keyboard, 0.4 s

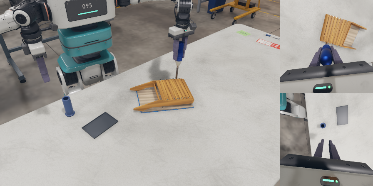R -392 538 764, 0 100 0, 51 0 -86, 22. L 201 599 1036, 0 100 0, -84 0 -54, 37. Base. Camera 809, 0 63 77, 100 0 0

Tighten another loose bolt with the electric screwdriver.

L> f4 x10
